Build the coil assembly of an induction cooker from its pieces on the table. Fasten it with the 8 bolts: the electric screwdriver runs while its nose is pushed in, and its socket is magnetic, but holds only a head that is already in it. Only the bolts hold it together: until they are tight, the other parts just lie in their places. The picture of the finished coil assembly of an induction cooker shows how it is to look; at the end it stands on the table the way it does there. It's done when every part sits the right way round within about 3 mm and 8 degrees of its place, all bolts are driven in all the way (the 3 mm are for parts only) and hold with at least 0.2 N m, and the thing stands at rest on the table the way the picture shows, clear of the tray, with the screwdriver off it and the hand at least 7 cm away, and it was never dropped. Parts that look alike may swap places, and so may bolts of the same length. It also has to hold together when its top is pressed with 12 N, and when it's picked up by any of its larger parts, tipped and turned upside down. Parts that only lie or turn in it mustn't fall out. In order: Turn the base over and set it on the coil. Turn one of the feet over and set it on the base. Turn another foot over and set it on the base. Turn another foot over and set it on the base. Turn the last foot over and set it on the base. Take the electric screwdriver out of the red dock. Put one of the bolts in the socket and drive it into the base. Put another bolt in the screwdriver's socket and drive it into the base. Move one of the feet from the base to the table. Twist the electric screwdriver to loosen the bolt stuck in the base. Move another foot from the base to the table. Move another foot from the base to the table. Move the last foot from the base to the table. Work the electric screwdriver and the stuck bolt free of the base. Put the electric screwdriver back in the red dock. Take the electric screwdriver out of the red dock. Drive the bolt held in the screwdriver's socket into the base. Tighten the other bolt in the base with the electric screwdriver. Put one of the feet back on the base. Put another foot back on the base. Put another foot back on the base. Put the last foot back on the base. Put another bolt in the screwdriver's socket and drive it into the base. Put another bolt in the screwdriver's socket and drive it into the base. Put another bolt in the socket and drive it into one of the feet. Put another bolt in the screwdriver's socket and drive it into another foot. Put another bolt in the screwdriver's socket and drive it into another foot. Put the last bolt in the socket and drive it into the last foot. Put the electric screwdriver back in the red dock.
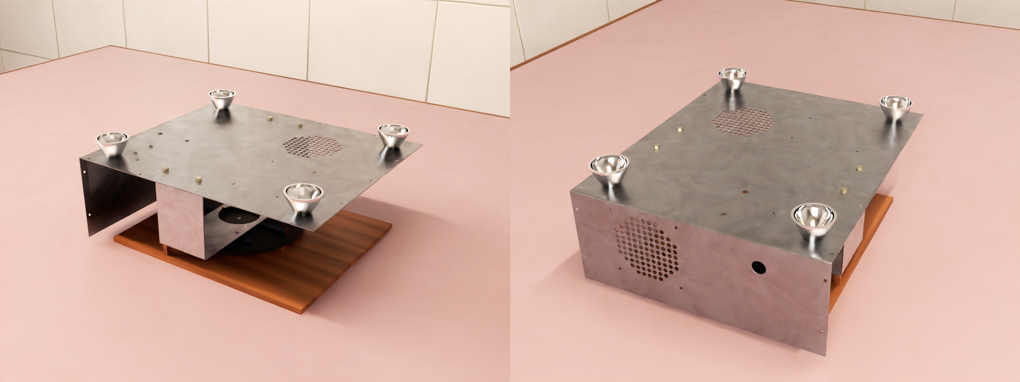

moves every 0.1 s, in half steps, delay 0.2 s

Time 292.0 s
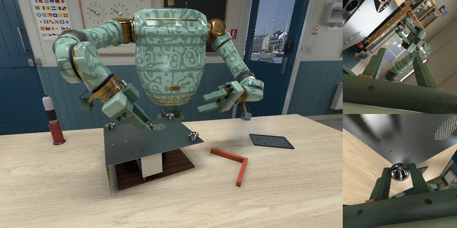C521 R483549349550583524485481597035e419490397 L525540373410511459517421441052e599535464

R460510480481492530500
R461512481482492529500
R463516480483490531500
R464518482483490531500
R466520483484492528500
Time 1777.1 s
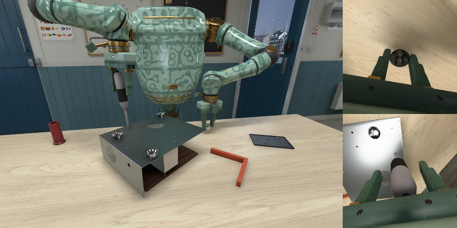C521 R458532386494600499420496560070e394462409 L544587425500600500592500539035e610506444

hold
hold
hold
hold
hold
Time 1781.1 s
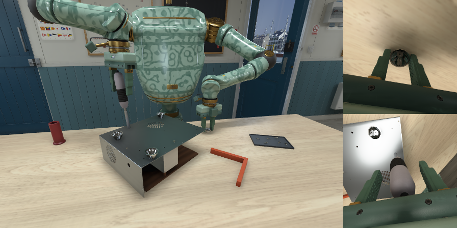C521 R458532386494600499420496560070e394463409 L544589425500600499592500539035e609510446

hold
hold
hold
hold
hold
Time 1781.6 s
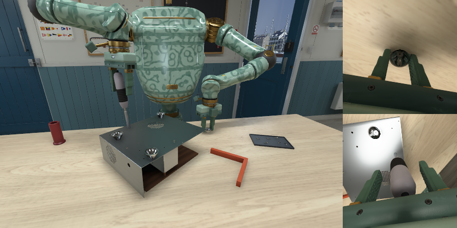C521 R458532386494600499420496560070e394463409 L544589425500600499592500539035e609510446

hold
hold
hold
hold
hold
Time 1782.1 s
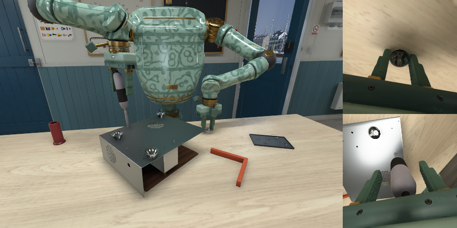C521 R458532386494600499420496560070e394463409 L544589425500600499592500539035e609510446

hold
hold
hold
hold
hold
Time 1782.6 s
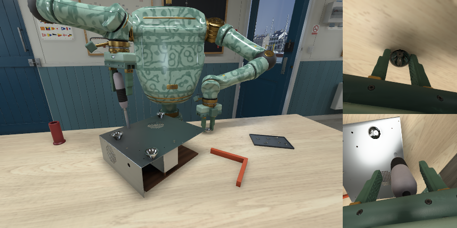C521 R458532386494600499420496560070e394463409 L544589425500600499592500539035e609510446

hold
hold
hold
hold
hold
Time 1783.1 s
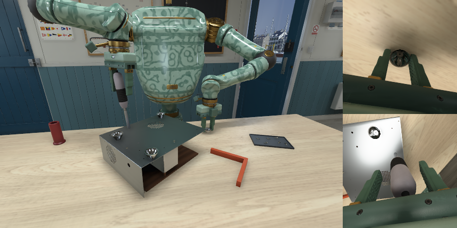C521 R458532386494600499420496560070e394463409 L544589425500600499592500539035e609510446

hold
hold
hold
hold
hold
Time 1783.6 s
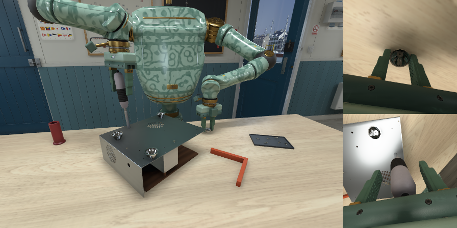C521 R458532386494600499420496560070e394463409 L544589425500600499592500539035e609510446

hold
hold
hold
hold
hold
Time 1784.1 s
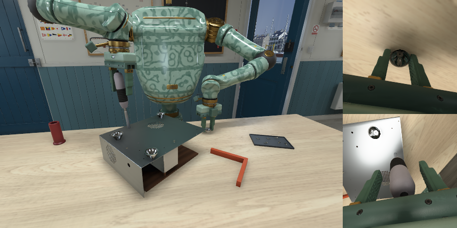C521 R458532386494600499420496560070e394463409 L544589425500600499592500539035e609510446

hold
hold
hold
hold
hold
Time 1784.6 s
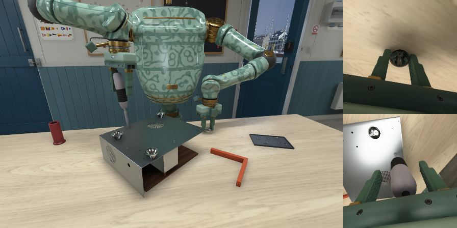C521 R458532386494600499420496560070e394463409 L544589425500600499592500539035e609510446

hold
hold
hold
hold
hold
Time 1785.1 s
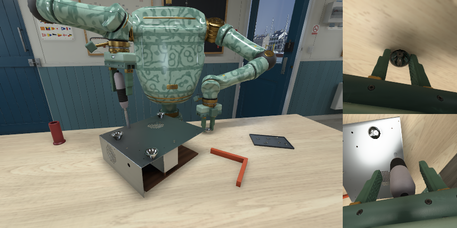C521 R458532386494600499420496560070e394463409 L544589425500600499592500539035e609510446

hold
hold
hold
hold
hold
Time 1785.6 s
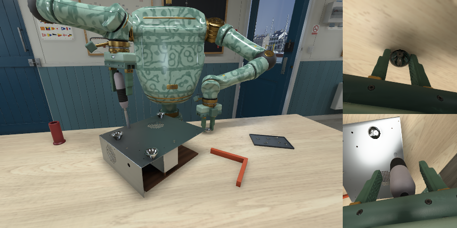C521 R458532386494600499420496560070e394463409 L544589425500600499592500539035e609510446

hold
hold
hold
hold
hold
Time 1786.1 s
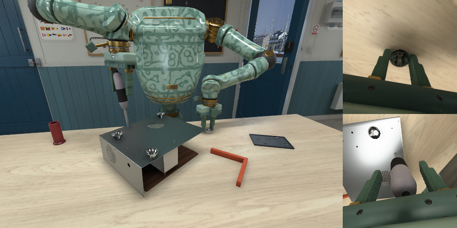C521 R458532386494600499420496560070e394463409 L544589425500600499592500539035e609510446

hold
hold
hold
hold
hold
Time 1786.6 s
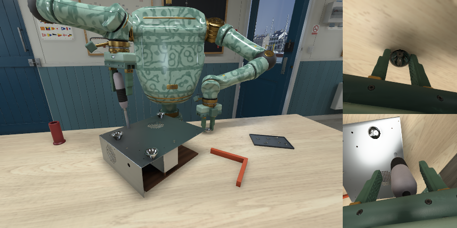C521 R458532386494600499420496560070e394463409 L544589425500600499592500539035e609510446

hold
hold
hold
hold
hold
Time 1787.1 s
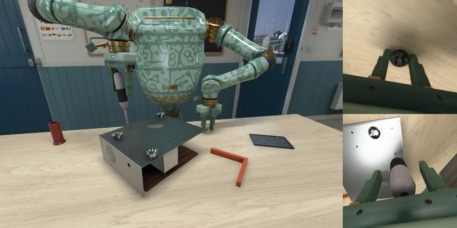C521 R458532386494600499420496560070e394463409 L544589425500600499592500539035e609510446

hold
hold
hold
hold
hold
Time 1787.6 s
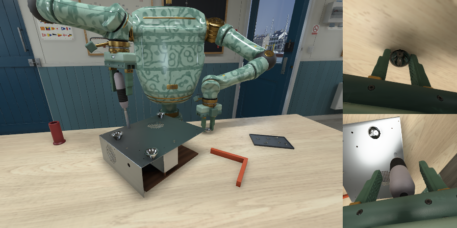C521 R458532386494600499420496560070e394463409 L544589425500600499592500539035e609510446

hold
hold
hold
hold
hold
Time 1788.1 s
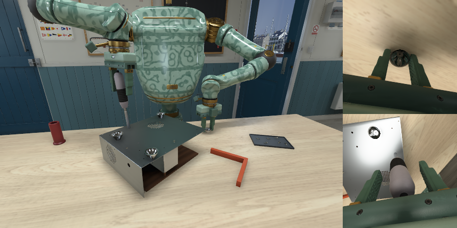C521 R458532386494600499420496560070e394463409 L544589425500600499592500539035e609510446

hold
hold
hold
hold
hold
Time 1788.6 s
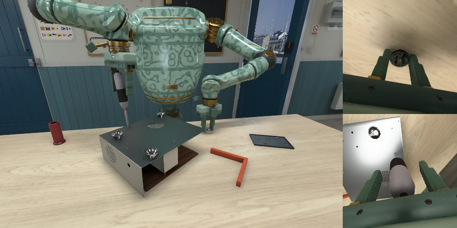C521 R458532386494600499420496560070e394463409 L544589425500600499592500539035e609510446

hold
hold
hold
hold
hold
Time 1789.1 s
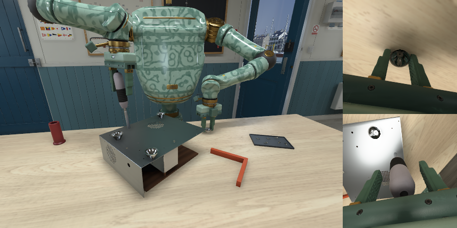C521 R458532386494600499420496560070e394463409 L544589425500600499592500539035e609510446

hold
hold
hold
hold
hold
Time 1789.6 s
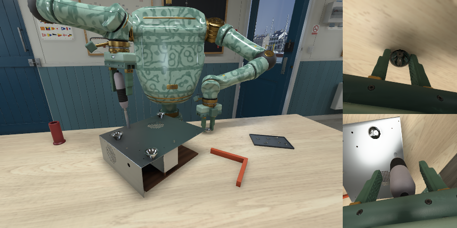C521 R458532386494600499420496560070e394463409 L544589425500600499592500539035e609510446

hold
hold
hold
hold
hold
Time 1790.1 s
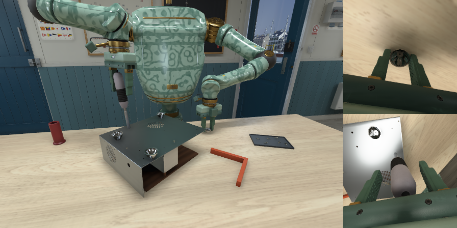C521 R458532386494600499420496560070e394463409 L544589425500600499592500539035e609510446

hold
hold
hold
hold
hold
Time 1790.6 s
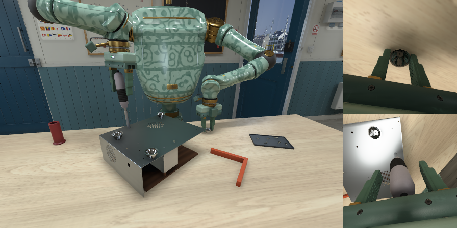C521 R458532386494600499420496560070e394463409 L544589425500600499592500539035e609510446

hold
hold
hold
hold
hold
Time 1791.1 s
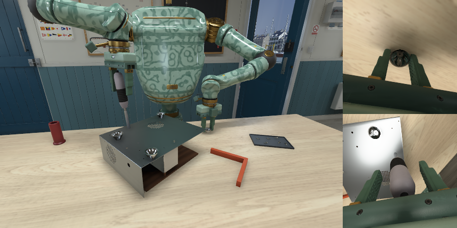C521 R458532386494600499420496560070e394463409 L544589425500600499592500539035e609510446

hold
hold
hold
hold
hold
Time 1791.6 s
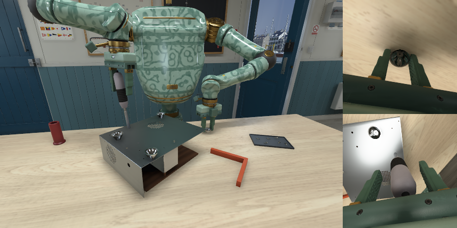C521 R458532386494600499420496560070e394463409 L544589425500600499592500539035e609510446

hold
hold
hold
hold
hold
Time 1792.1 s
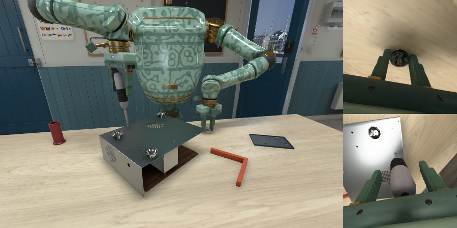C521 R458532386494600499420496560070e394463409 L544589425500600499592500539035e609510446

hold
hold
hold
hold
hold
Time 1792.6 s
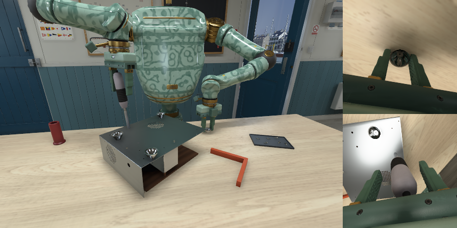C521 R458532386494600499420496560070e394463409 L544589425500600499592500539035e609510446

hold
hold
hold
hold
hold
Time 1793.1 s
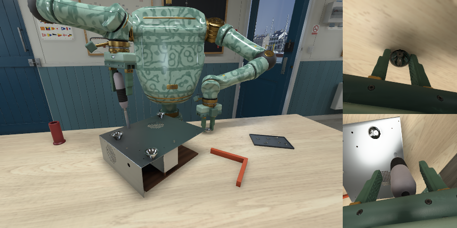C521 R458532386494600499420496560070e394463409 L544589425500600499592500539035e609510446

hold
hold
hold
hold
hold
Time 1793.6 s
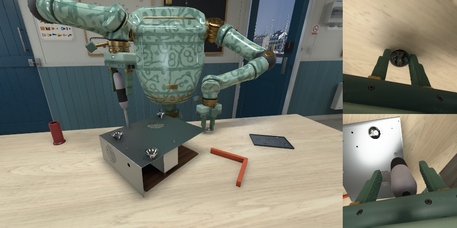C521 R458532386494600499420496560070e394463409 L544589425500600499592500539035e609510446

hold
hold
hold
hold
hold
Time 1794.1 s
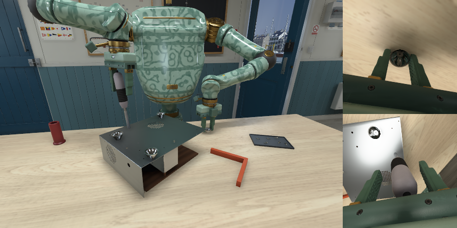C521 R458532386494600499420496560070e394463409 L544589425500600499592500539035e609510446

hold
hold
hold
hold
hold
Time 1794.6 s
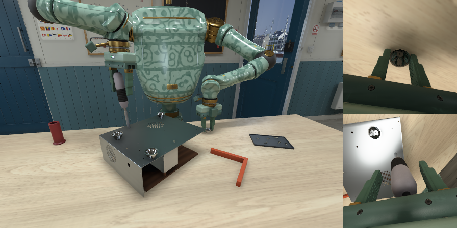C521 R458532386494600499420496560070e394463409 L544589425500600499592500539035e609510446

hold
hold
hold
hold
hold
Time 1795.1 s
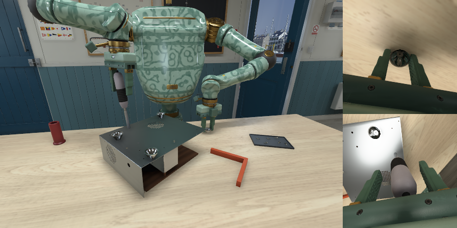C521 R458532386494600499420496560070e394463409 L544589425500600499592500539035e609510446

hold
hold
hold
hold
hold
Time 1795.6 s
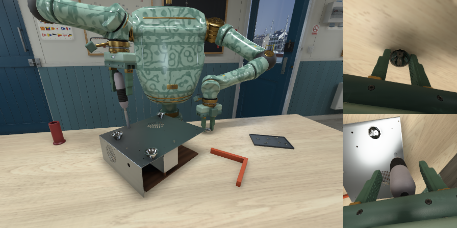C521 R458532386494600499420496560070e394463409 L544589425500600499592500539035e609510446

hold
hold
hold
hold
hold
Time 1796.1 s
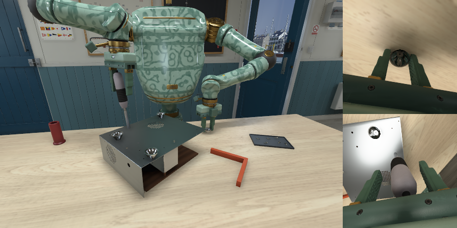C521 R458532386494600499420496560070e394463409 L544589425500600499592500539035e609510446

hold
hold
hold
hold
hold
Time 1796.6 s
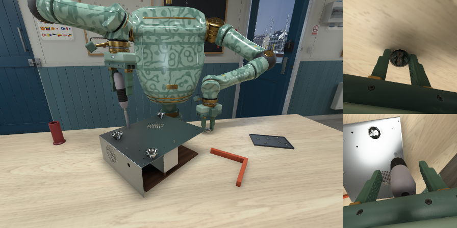C521 R458532386494600499420496560070e394463409 L544589425500600499592500539035e609510446

hold
hold
hold
hold
hold
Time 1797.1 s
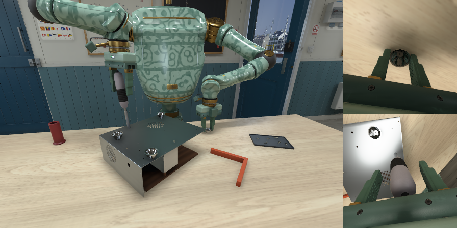C521 R458532386494600499420496560070e394463409 L544589425500600499592500539035e609510446

hold
hold
hold
hold
hold
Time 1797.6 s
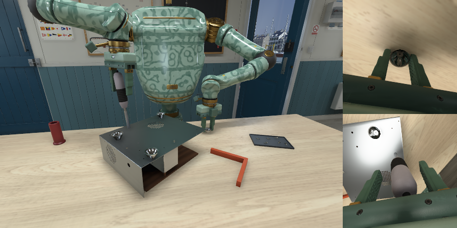C521 R458532386494600499420496560070e394463409 L544589425500600499592500539035e609510446

hold
hold
hold
hold
hold
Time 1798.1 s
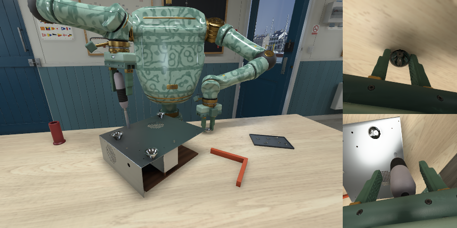C521 R458532386494600499420496560070e394463409 L544589425500600499592500539035e609510446

hold
hold
hold
hold
hold
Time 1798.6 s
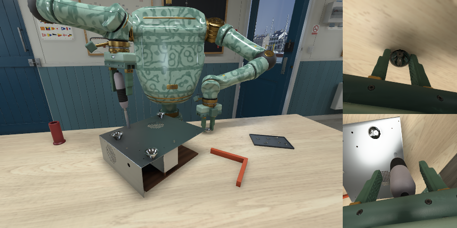C521 R458532386494600499420496560070e394463409 L544589425500600499592500539035e609510446

hold
hold
hold
hold
hold
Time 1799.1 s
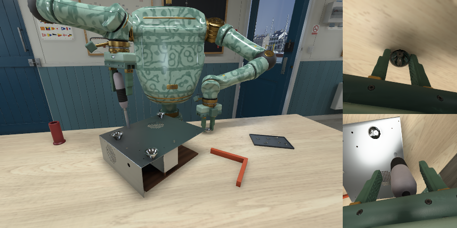C521 R458532386494600499420496560070e394463409 L544589425500600499592500539035e609510446

hold
hold
hold
hold
hold
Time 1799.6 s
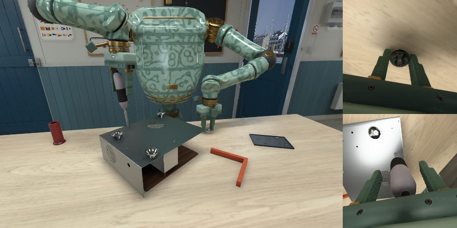C521 R458532386494600499420496560070e394463409 L544589425500600499592500539035e609510446

hold
hold
hold
hold
hold
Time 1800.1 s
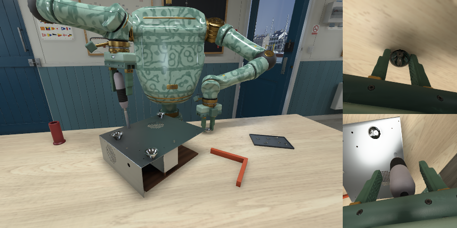C521 R458532386494600499420496560070e394463409 L544589425500600499592500539035e609510446

hold
hold
hold
hold
hold
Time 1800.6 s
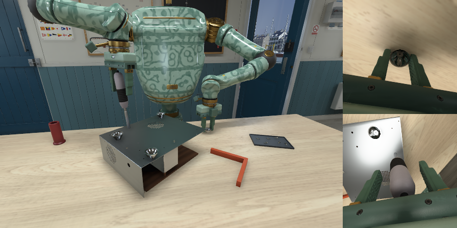C521 R458532386494600499420496560070e394463409 L544589425500600499592500539035e609510446

hold
hold
hold
hold
hold
